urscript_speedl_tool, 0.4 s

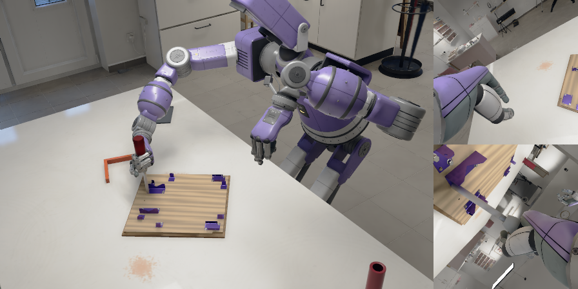R -331 837 1154, -58 7 -81, 82 5 -57, 0, tips 35 64 102, 21 41 64, 6 40 64, -10 38 58. L 85 664 947, 0 100 0, 68 0 73, 5, tips 15 -32 124, 15 -62 125, 7 -44 74, -10 -41 66. Base. Camera 983, -3 55 84, 100 6 0

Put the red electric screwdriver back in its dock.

speedl(in_tool([-0.026, -0.002, -0.001, 0.00, 0.00, 0.00]), a=5) # right
rq_move(255) # right
set_thumb([0.000, 0.000, 0.000]) # right
set_index([0.000, 0.000, 0.000]) # right
set_middle([-0.004, 0.003, 0.000]) # right
set_ring([0.000, 0.000, 0.000]) # right
speedl(in_tool([0.000, 0.000, 0.000, 0.00, 0.00, 0.00]), a=5) # left
rq_move(241) # left
set_thumb([0.000, 0.000, 0.000]) # left
set_index([0.000, 0.000, 0.000]) # left
set_middle([0.000, 0.000, 0.000]) # left
set_ring([0.000, 0.000, 0.000]) # left
set_base([0.000, 0.000, 0.000])
